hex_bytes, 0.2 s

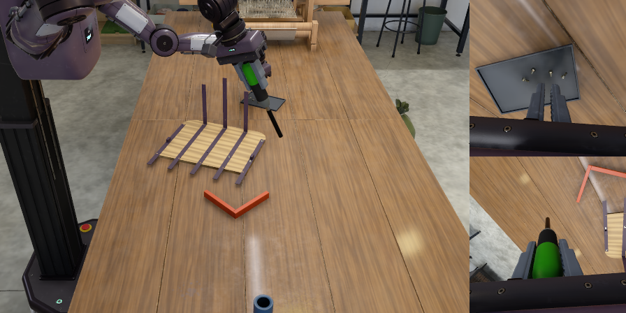R 51 511 1039, 42 91 0, -79 36 50, 30. L 86 854 1675, 6 100 6, -70 0 71, 8. Base. Camera 1655, 0 57 82, 100 0 0

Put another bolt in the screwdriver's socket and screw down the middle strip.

8068097F2800800800FFF8068067F7800800800EB0800800800
